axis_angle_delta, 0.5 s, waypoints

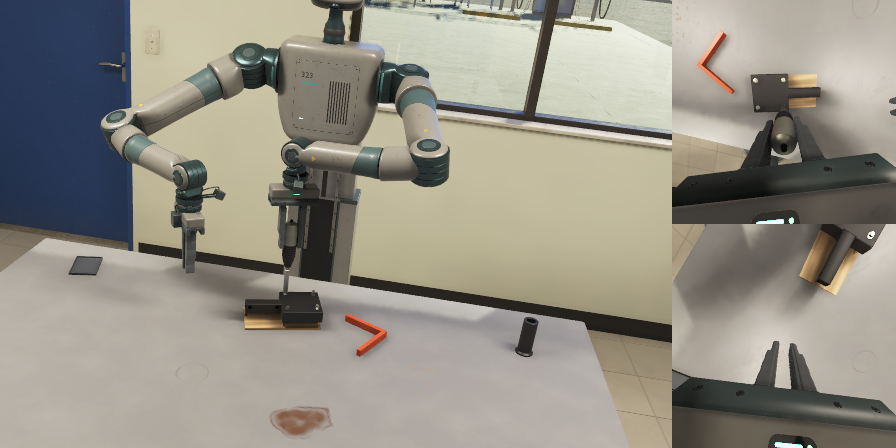R 537 -270 147, 0 1 -100, 83 56 0, 19. L 446 -17 217, 0 -1 -100, 41 -91 1, 37. Camera 2166 275 1020, -92 -9 -39, -14 99 10

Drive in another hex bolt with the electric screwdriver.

right position: 0.0 0.0 0.0; gripper: 1.8
left position: 0.0 0.0 -0.5; rotation: 0.98 0.10 -0.19 0.5; gripper: 1.0
